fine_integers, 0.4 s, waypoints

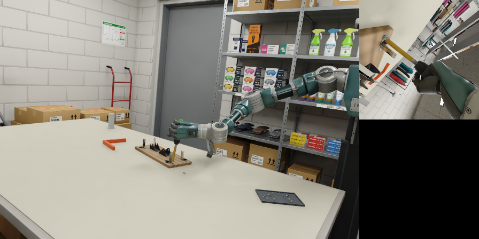R 536 -678 157, -18 -98 2, 98 -18 -8, 0, tips 35 64 103, 20 38 67, 5 36 67, -9 33 63, -22 32 60. Base. Camera 1483 64 420, -79 -58 -18, -60 79 9
53613,-67846,15672,12951,11741,-14103,0,3493,6408,10255,2019,3792,6728,547,3647,6734,-925,3291,6259,-2192,3150,5981,0,0,0

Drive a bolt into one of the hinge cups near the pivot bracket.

53737,-68365,15543,13259,12100,-13910,0,3438,6538,10173,2103,4689,5717,488,4447,6030,-1025,4391,5359,-2178,3958,4834,-1,-1,0
